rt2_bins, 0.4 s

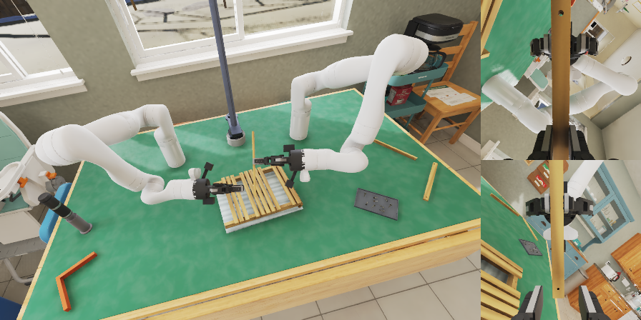R 444 -71 171, 26 97 0, 63 -17 76, 36. L 395 30 228, -27 -96 -2, 62 -19 77, 14. Camera 908 -96 795, -69 8 -72, 21 97 -10

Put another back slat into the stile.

0 128 128 128 128 128 128 148 129 124 129 128 131 128 255
